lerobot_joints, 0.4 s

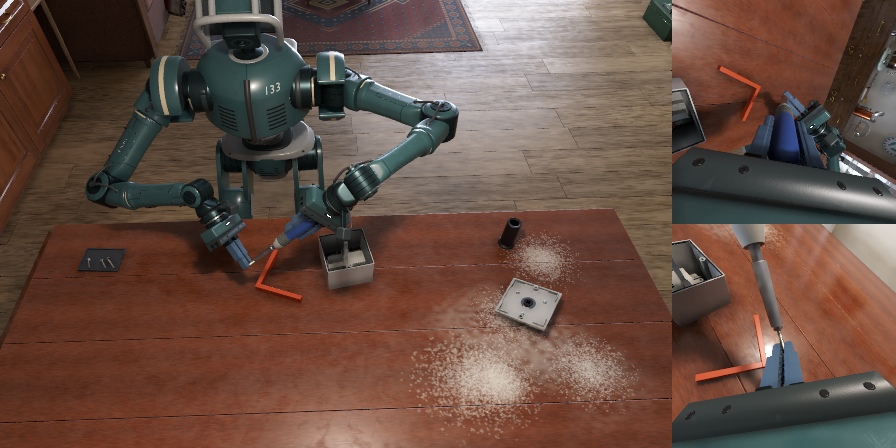R joints 49 37 -62 122 -143 64 2, 466 -20 134, 56 51 -65, 83 -39 40, 4. L joints 98 54 -92 100 -52 62 39, 469 116 258, 1 -71 -71, -2 -71 71, 29. Torso joints 342. Base. Camera 1176 187 1121, -64 2 -77, 4 100 -1
{"right_j1.pos": 48.5, "right_j2.pos": 36.6, "right_j3.pos": -62.1, "right_j4.pos": 122.4, "right_j5.pos": -143.4, "right_j6.pos": 64.3, "right_j7.pos": 1.5, "right_grip.pos": 3, "left_j1.pos": 98.0, "left_j2.pos": 53.6, "left_j3.pos": -91.9, "left_j4.pos": 100.3, "left_j5.pos": -51.7, "left_j6.pos": 62.0, "left_j7.pos": 38.7, "left_grip.pos": 26, "t1.pos": 342.1, "forward.pos": 0.0, "left.pos": 0.0, "turn_left.pos": 0.0}

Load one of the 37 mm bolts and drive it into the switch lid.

{"right_j1.pos": 49.6, "right_j2.pos": 35.2, "right_j3.pos": -61.9, "right_j4.pos": 122.5, "right_j5.pos": -143.1, "right_j6.pos": 65.4, "right_j7.pos": 1.9, "right_grip.pos": 0, "left_j1.pos": 97.8, "left_j2.pos": 53.5, "left_j3.pos": -91.9, "left_j4.pos": 100.5, "left_j5.pos": -51.7, "left_j6.pos": 61.5, "left_j7.pos": 38.6, "left_grip.pos": 0, "t1.pos": 342.2, "forward.pos": 0.0, "left.pos": 0.0, "turn_left.pos": 0.0}
